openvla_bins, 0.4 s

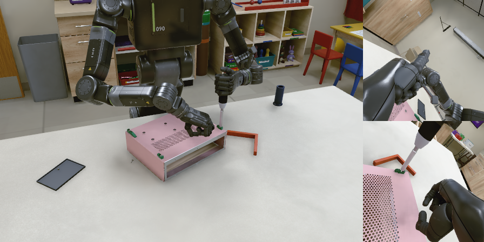R 72 58 1194, 12 83 55, 99 -13 -2, 3, tips 17 34 106, 18 60 108, 7 43 74, -10 40 66, -22 39 59. L 96 -156 1172, -100 -4 -6, -3 -46 89, 0, tips 65 -95 80, 22 -38 74, 5 -31 65, -11 -30 65, -29 -45 76. Base. Camera 792, 0 -85 -52

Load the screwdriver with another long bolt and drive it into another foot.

128 128 128 128 128 128 7 128 128 128 128 128 128 128 128 128 128 128 128 128 128 128 125 127 129 128 128 128 0 128 128 128 128 128 128 128 128 128 128 128 128 128 128 128 128 128 128
